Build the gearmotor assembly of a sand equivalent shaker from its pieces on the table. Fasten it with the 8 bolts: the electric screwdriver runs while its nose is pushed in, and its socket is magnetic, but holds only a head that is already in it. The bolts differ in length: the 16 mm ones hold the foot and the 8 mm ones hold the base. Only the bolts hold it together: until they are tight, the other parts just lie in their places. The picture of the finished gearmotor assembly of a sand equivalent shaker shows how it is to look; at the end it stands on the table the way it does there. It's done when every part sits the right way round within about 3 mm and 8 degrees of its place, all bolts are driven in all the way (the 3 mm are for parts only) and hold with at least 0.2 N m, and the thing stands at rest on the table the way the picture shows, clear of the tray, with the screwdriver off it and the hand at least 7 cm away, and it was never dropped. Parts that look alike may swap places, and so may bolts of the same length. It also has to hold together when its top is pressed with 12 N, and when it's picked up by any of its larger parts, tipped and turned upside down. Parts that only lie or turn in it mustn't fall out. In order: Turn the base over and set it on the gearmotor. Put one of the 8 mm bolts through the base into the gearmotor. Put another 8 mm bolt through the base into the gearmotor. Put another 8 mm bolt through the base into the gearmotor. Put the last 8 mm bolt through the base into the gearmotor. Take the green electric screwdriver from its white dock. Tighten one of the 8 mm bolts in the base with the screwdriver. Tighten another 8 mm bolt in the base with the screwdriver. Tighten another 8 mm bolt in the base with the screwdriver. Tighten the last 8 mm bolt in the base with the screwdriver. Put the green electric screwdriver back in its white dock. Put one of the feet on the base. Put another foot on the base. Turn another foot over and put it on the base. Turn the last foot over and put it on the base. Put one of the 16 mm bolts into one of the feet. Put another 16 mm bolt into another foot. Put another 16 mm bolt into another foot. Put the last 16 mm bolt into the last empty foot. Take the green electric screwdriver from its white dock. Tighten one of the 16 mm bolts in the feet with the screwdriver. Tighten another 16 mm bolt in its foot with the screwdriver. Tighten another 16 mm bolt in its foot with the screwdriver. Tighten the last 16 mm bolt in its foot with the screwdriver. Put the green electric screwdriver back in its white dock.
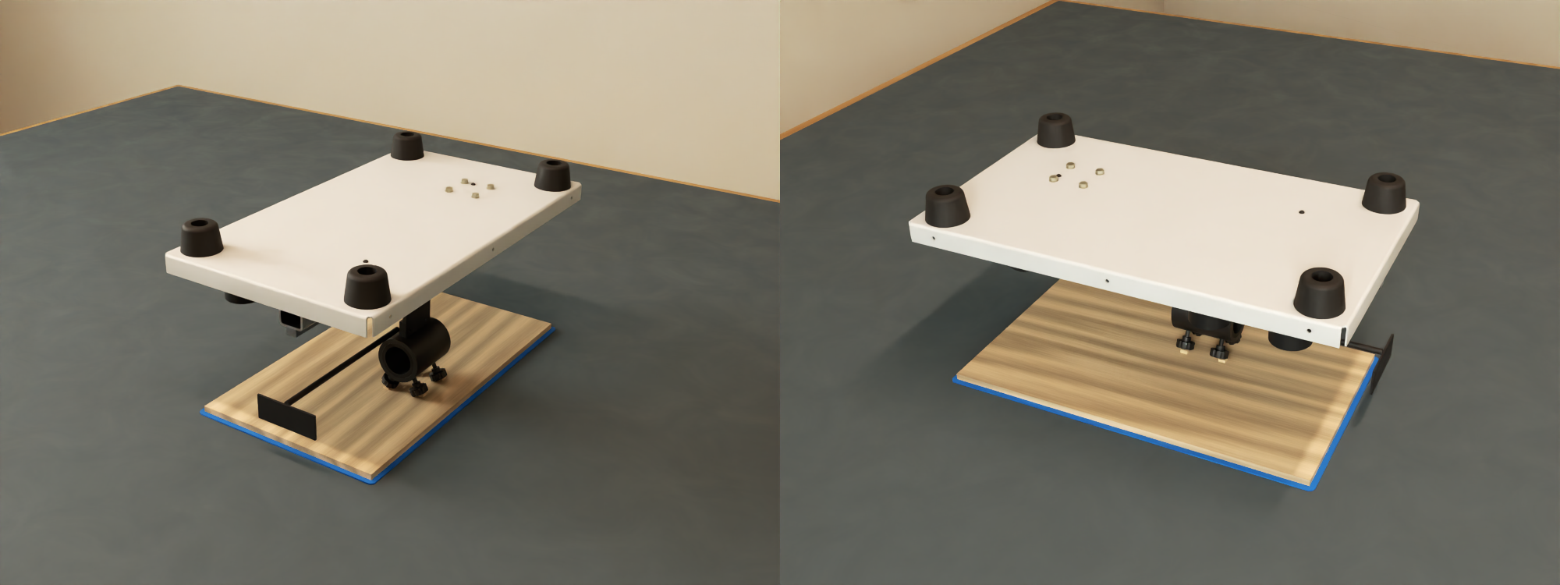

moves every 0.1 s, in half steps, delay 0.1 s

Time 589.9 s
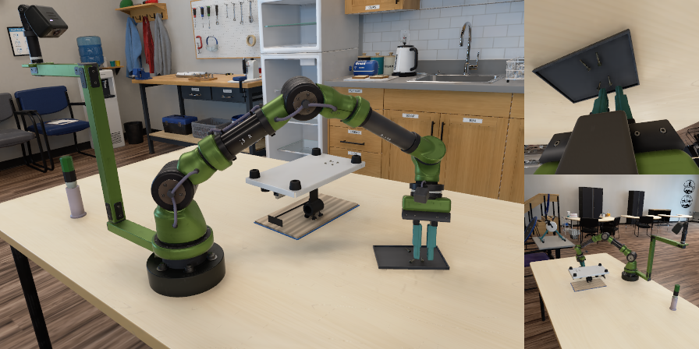C519 R584620447491595471596500472013e519530451

hold
hold
R500506500
R500510500500498500500
R500512500500498500503
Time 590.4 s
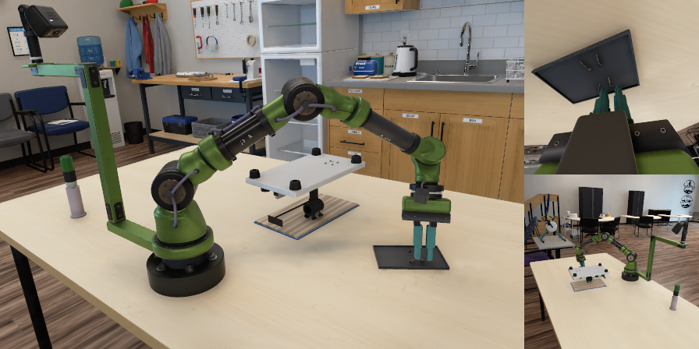C519 R584621447492595471596500473013e520530451

R500510500
R500508500
R500506500
R500504500500500500497
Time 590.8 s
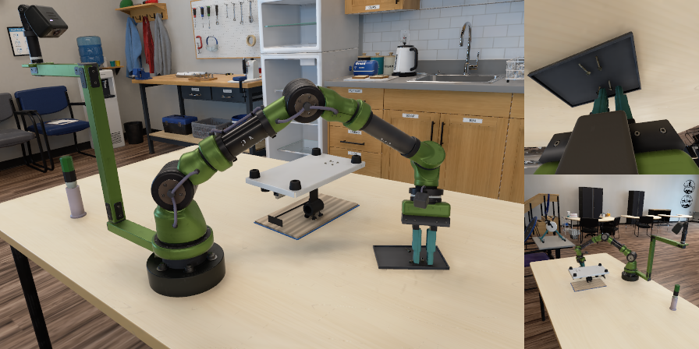C519 R584623447492595471596500473016e520531451

R500504500
hold
hold
hold
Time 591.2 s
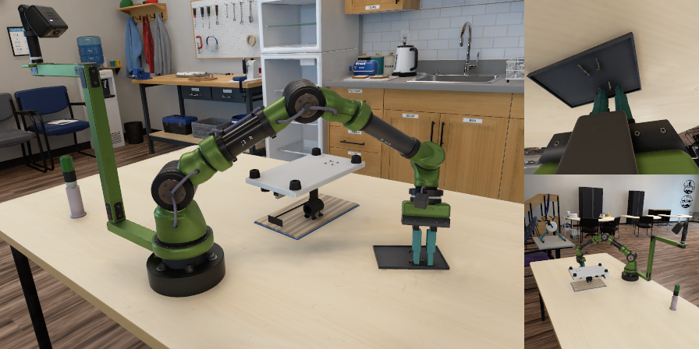C519 R584623447492595471596500473013e520531451

R500502500500500500497
hold
R500502500500500500497
hold
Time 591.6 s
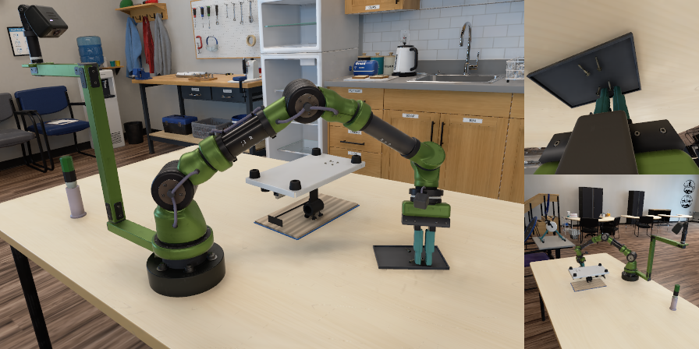C519 R584623447492595471596500473006e520531451

R500502500500500500497
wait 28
R500500500
R498490500
R498476504
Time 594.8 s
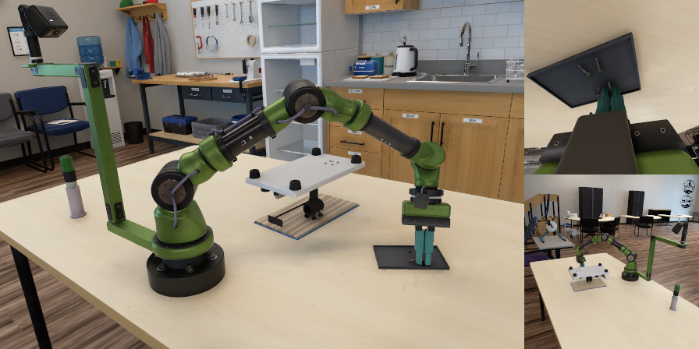C519 R584623447492595471596500473006e520531451

R497456518496494496500
R493442538494486490500
R488440560489480486500e459448526
R483444577487474484500
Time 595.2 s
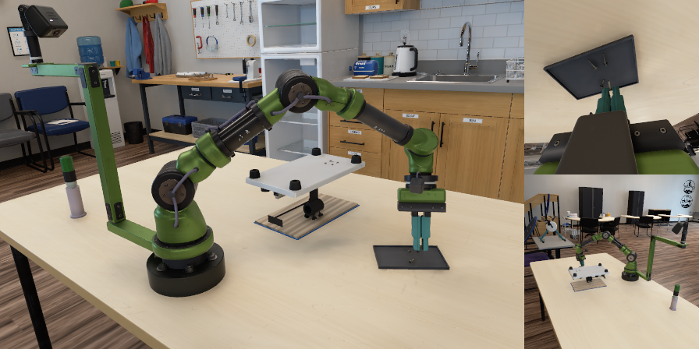C519 R582612453499594467598494480006e514522455

R481448585483472483500
R479452589481470481500
R477456591477470481500
R475458591475472481500
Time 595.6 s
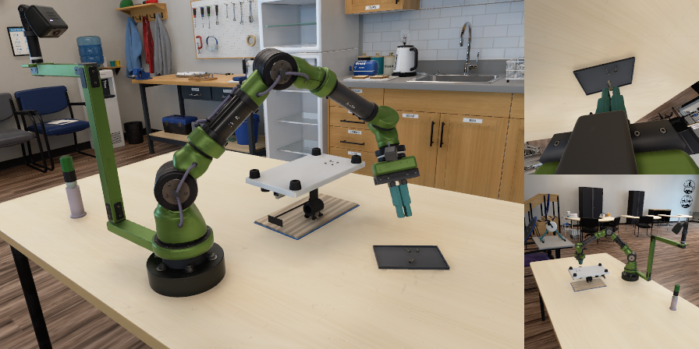C519 R578601472520588457598479504006e503514466

R475458589473474481500
R473456587471474483500
R471456589467474481500
R469456589465476481500
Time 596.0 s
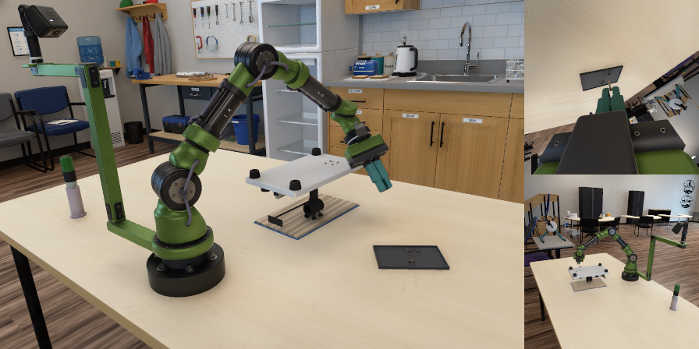C519 R572592492542573446591469529006e495512480

R469458589463476481500
R467458589463478481500
R463458591461478481500
R461460591461480481500
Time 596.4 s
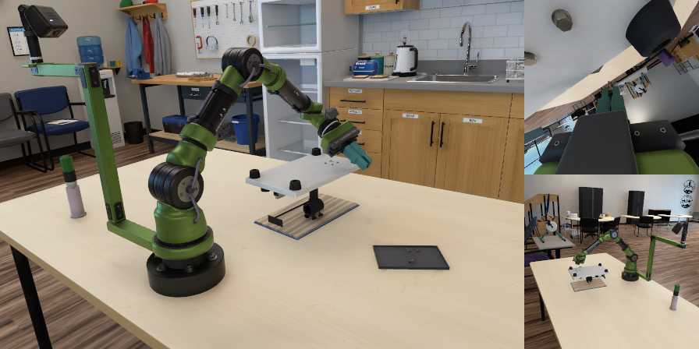C519 R565582512561549438579469553006e486517495

R457464592461480481500
R455466592461480483500e456542562
R451470592463482483500
R451476592463482485500
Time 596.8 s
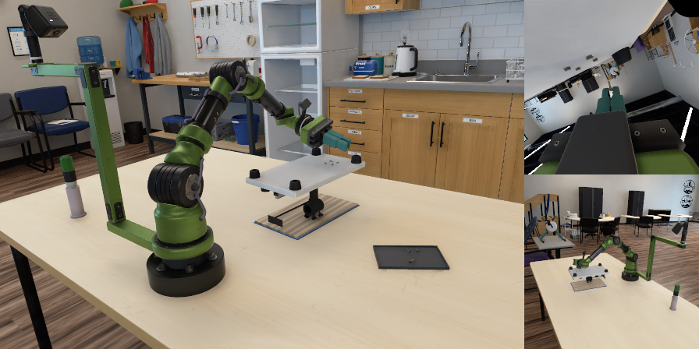C519 R555574532576522438565477572006e476526509

R451482592463484485500
R451488590465484485500
R455502582470486487500
R462516567474490489500
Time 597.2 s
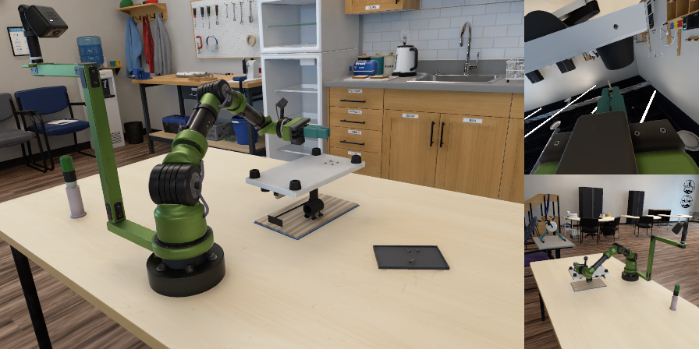C519 R544571552584497446554492584006e465540520

R476526543484494491500
R489528520492496494500
R498524508
R500518502
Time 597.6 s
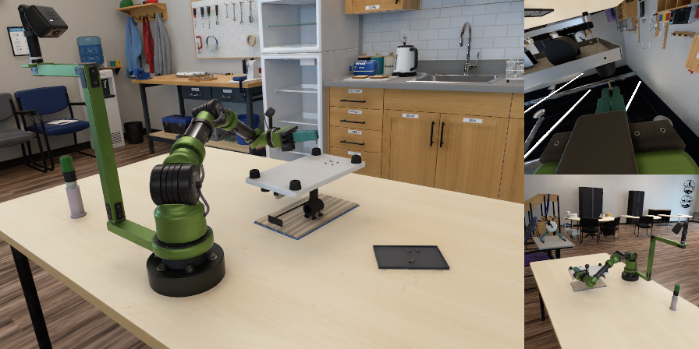C519 R539576560586487450550499587006e463550524

hold
hold
R500502500
hold
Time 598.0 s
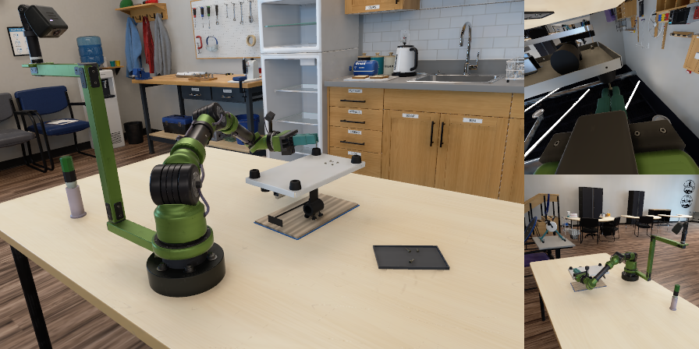C519 R539578560586487450550499587006e463551524

R500500500
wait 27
R500502500
R498504500502500498500
R498508500
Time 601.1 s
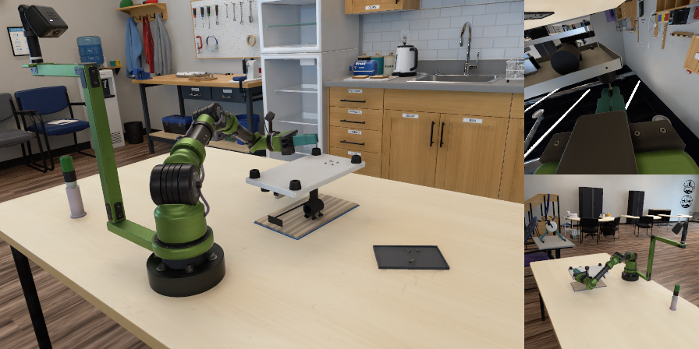C519 R539579560586487450550498587006e463551524

R500510500
R500510500
R500510500
R500508500
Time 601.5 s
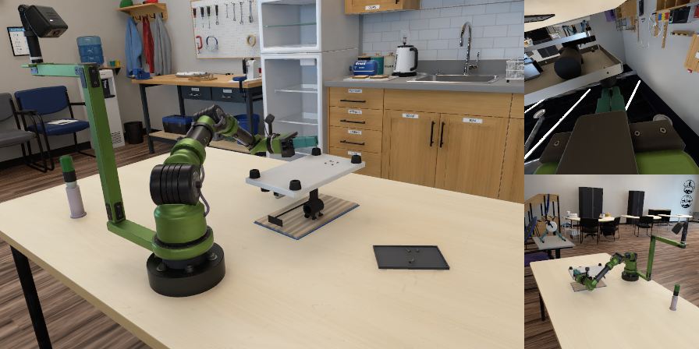C519 R539581560586487450550497587006e463553524

R500506500e508502500
R500504500
R500504500
hold
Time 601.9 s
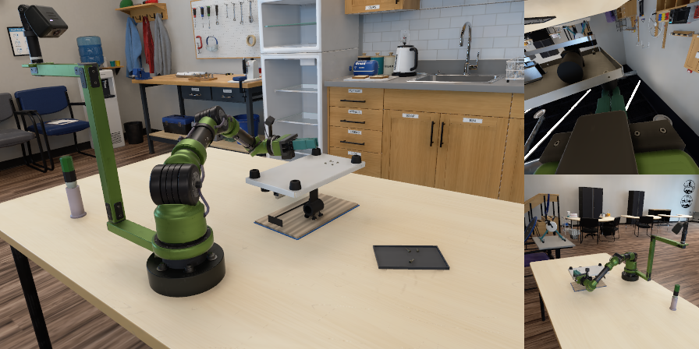C519 R539582560586487450550497587006e464553524

hold
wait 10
R500500500500500500505
hold
hold
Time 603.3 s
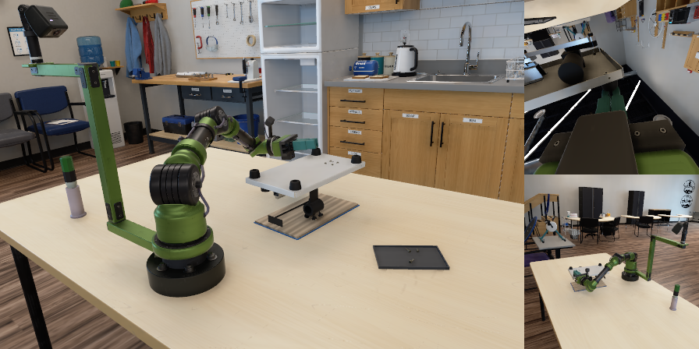C519 R539582560586487450550497587006e464553524

hold
hold
hold
hold
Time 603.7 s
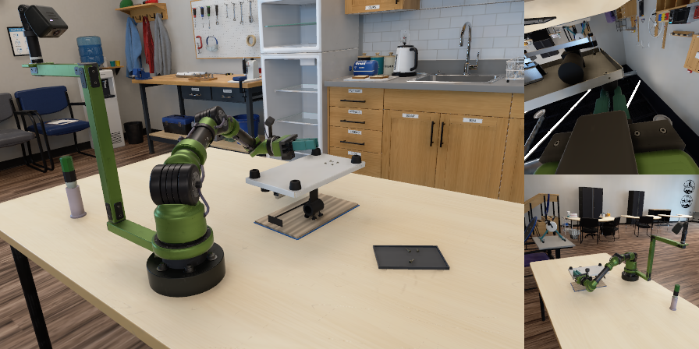C519 R539582560586487450550497587011e464553524

hold
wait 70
R500498500
R502490500
R502478498
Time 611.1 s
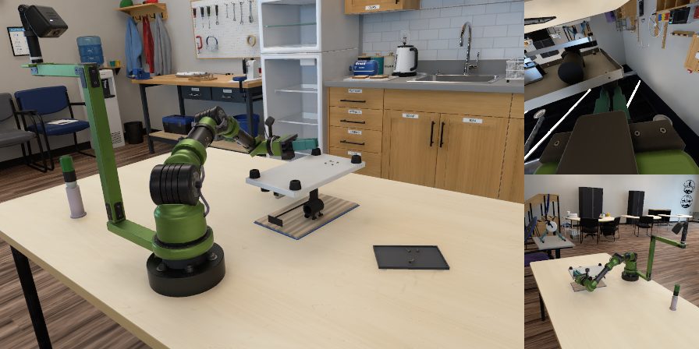C519 R539581560586487450550497587011e464553524

R509470480508500506500
R521468459517500513500
R534478435525504523500
R541492416533506529503
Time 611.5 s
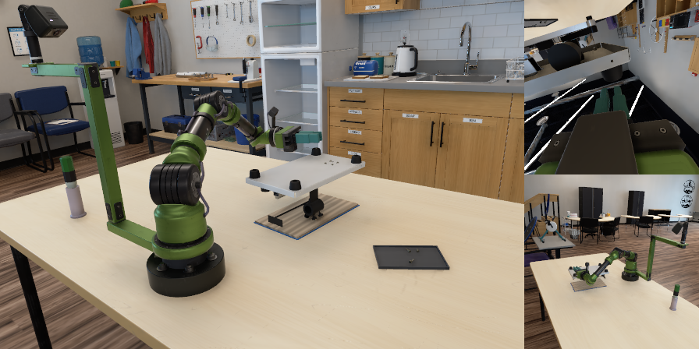C519 R544575551586501449551492586011e467537518

R544504404535508531500
R542512402535508531505e555412414
R538518403533512531500
R535522405531514533508
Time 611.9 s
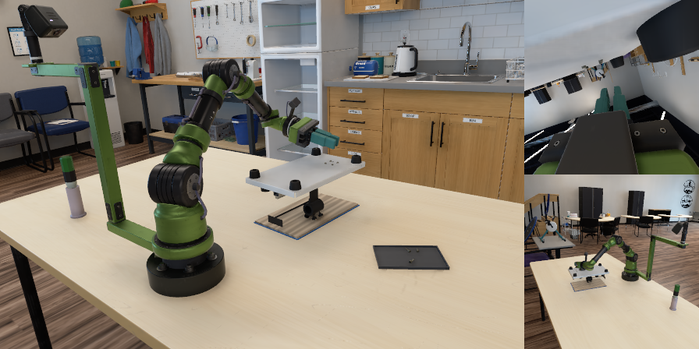C519 R553577530578534448560483578016e478517500

R535528405529516533500
R532532403529516531500
R531536405527518531500
R531540409527518529504
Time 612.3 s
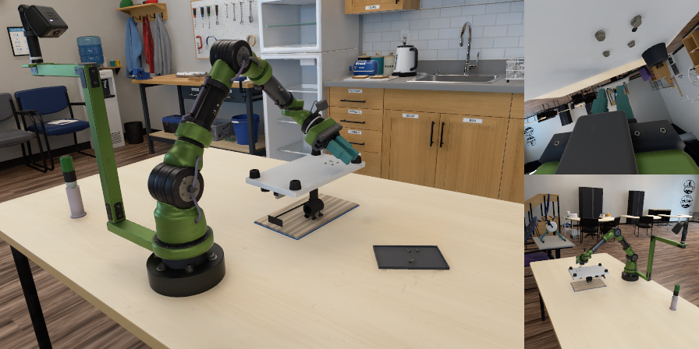C519 R560584509560562450573483566019e485509484

R531544411527518527500
R529546411527520525503
R531546415527522523500
R533546415529522523500
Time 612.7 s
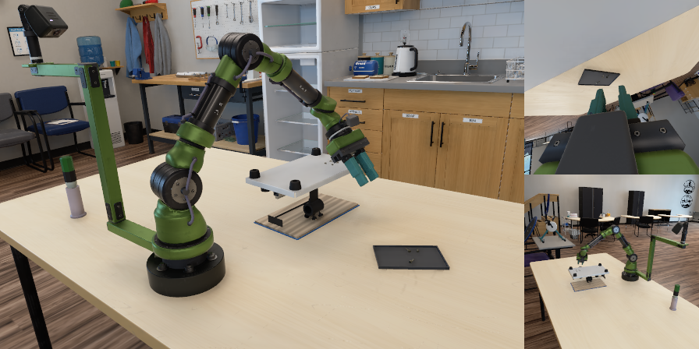C519 R567594490539582457585486551026e492507472

R533546415531522523500e544512440
R535548417529524521500
R535550421527524519500
R535552425527524519505
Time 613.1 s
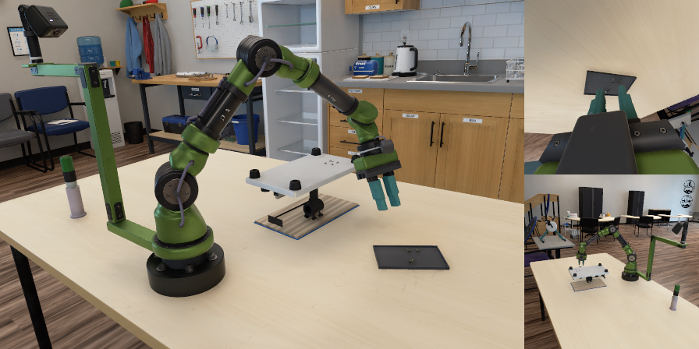C519 R574605472518594472594491532026e502511459

R534552433525524519500
R528552443521520515500
R519546461512512510497
R509538478506508506500
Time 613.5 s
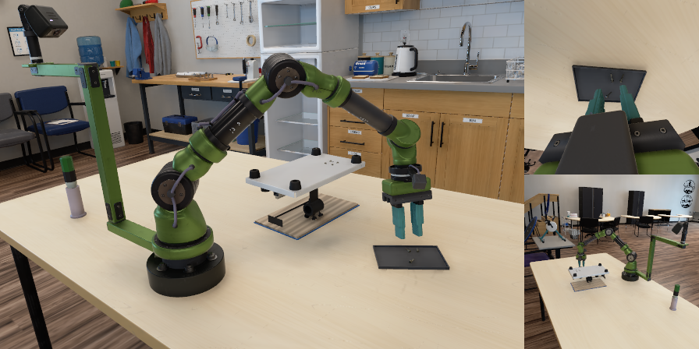C519 R581616460504599485599499517031e513520450

R504528492
R502518498
R500508500
R500504500
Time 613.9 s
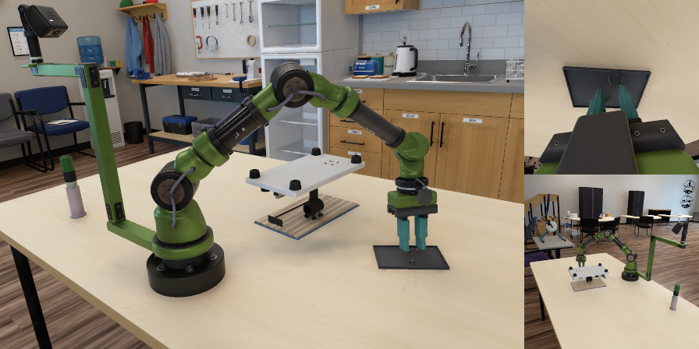C519 R581620459502599486599500515028e515523449

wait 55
R500500500500500500497
hold
hold
hold
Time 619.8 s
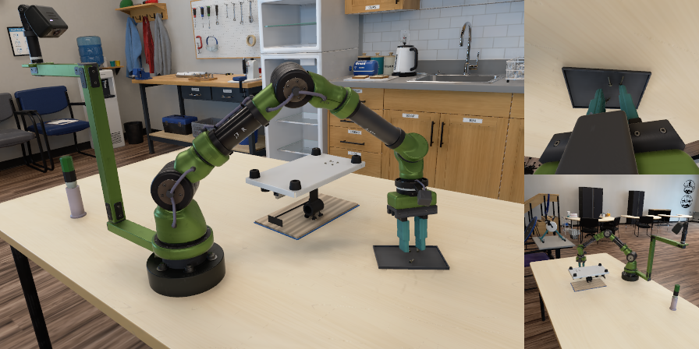C519 R581620459503599486599500515027e515523449

R500500500500500500497
R500500500500500500497
hold
R500500500500500500497
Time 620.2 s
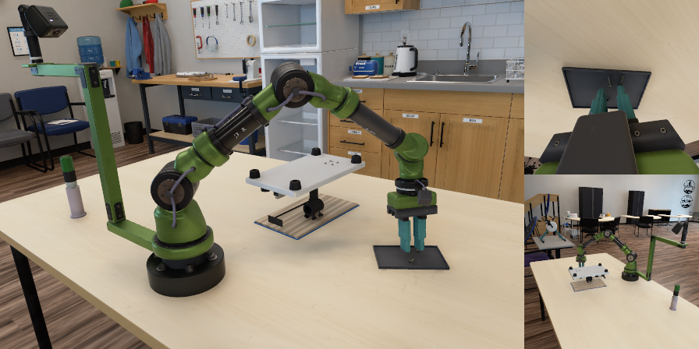C519 R581620459503599486599500515022e515523449

hold
R500500500500500500497
hold
R500500500500500500497
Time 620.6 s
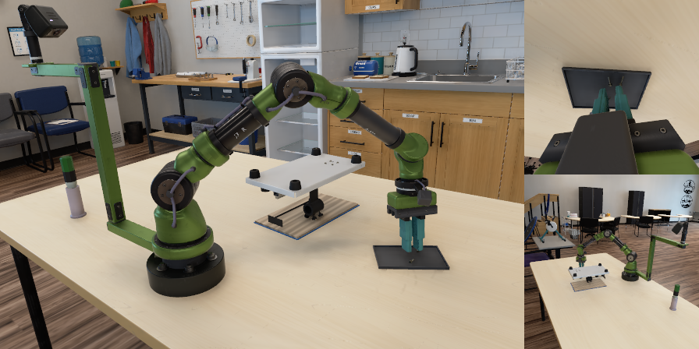C519 R581620459503599486599500515016e515523449

hold
R500500500500500500497
hold
hold
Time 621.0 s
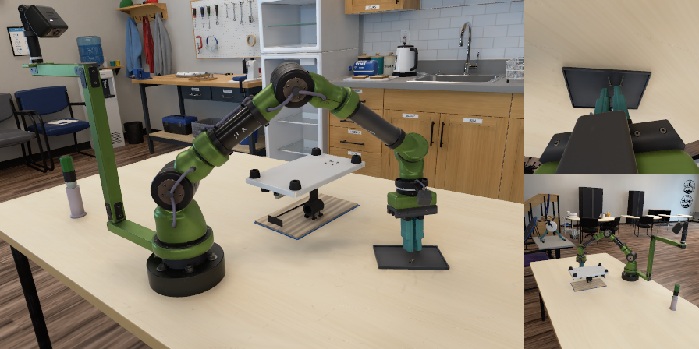C519 R581620459503599486599500515010e515523449

R500502500
R500506500500498500500
R500510500
R500512500500500502503
R500510500
